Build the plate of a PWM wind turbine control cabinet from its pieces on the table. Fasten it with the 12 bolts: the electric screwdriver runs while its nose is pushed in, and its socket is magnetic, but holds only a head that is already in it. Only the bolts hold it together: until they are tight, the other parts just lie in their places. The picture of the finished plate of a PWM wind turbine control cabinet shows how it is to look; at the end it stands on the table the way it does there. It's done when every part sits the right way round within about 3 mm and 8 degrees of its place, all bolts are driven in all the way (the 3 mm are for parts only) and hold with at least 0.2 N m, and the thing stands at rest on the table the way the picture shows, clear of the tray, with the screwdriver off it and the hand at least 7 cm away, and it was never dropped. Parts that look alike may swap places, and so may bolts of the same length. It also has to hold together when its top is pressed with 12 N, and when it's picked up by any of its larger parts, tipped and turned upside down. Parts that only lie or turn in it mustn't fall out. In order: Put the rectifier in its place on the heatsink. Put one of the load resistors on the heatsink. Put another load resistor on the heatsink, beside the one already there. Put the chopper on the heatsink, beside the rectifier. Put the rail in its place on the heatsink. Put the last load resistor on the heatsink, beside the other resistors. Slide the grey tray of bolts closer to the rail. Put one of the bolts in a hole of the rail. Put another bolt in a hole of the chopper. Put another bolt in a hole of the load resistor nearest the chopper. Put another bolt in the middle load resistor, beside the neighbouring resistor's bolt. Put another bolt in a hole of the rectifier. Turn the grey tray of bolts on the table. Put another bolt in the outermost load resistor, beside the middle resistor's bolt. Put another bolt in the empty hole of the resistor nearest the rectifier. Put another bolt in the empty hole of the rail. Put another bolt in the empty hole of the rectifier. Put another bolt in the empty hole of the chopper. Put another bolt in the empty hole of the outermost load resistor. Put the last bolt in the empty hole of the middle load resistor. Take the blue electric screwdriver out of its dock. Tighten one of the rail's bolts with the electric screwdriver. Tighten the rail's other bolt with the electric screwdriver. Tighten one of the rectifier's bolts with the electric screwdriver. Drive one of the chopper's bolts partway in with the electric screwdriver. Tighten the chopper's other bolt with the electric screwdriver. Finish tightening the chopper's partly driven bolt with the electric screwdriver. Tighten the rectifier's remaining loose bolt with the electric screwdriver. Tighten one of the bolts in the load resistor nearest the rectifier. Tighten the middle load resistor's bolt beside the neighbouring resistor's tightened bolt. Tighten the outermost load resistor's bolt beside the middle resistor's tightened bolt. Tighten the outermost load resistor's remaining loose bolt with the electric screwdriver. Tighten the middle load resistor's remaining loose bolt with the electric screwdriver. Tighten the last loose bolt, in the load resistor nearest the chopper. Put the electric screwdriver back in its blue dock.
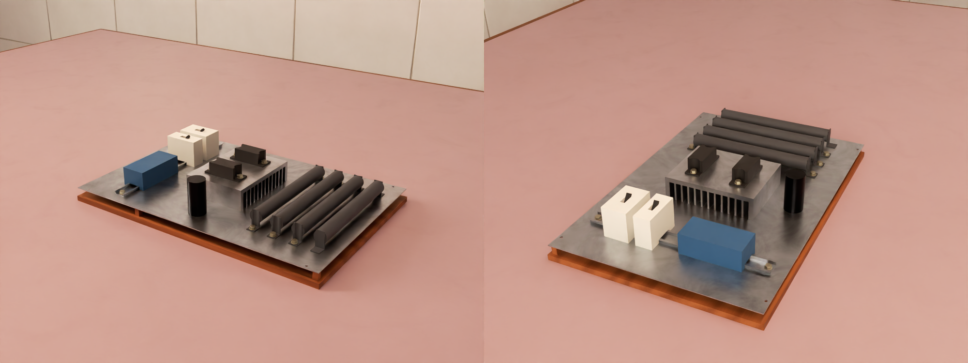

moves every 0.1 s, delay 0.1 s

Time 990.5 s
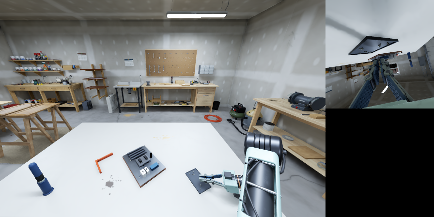C521 R558656367415539536464508407006e578554322

R458481506503495486500
R455488507504494485500
R454494507504494484500
R451496508504493483500e452469491
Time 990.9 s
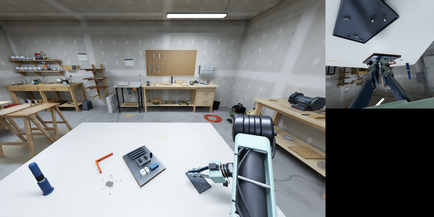C521 R541650370422553533473519405006e564540319

R450498508503493483500
R450499508503493484500
R451499507503492484500
R451498507503491484500
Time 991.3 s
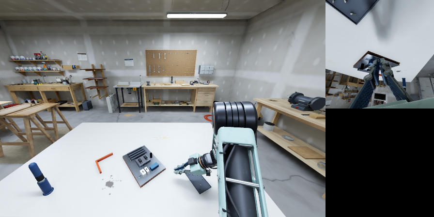C521 R516650373436572527493530405006e540526313

R451498508502491484500
R451498508501491484500
R451499508501491484500
R451500507501491485500
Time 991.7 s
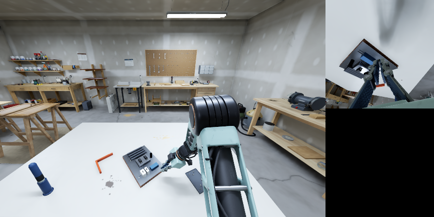C521 R497649376450584522512531406006e528522308

R451501507501490485500
R450501508500490485500
R451502508499490485500e447516495
R452503507499489486500
